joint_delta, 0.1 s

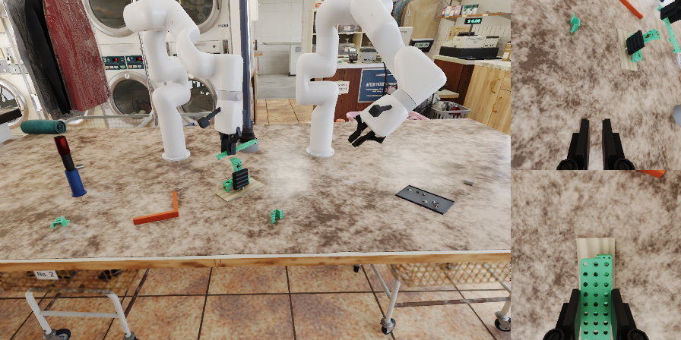R joints 63 -5 -18 133 -15 50 -74, 390 -48 173, 16 -9 -98, -78 -62 -7, 28. L joints -3 -3 -26 132 40 80 -90, 426 361 202, 2 -73 -68, -70 -50 51, 12. Camera 1271 55 525, -89 -2 -45, 0 100 -3

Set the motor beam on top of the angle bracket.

R502532511490462523517472 L488515501480422437637500
